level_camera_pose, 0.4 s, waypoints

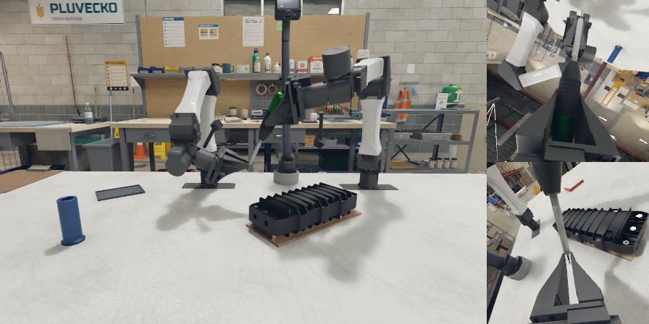R 7 173 741, 92 39 -6, -18 29 -94, 10. L 70 46 689, -95 17 28, -23 27 -94, 35. Camera 312, 0 22 98, 100 0 0
R502543435592539494482529406010 L518512422405517528477527406035

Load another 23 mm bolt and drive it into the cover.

R498544437592540496483530406010 L517512423406517528477527407025
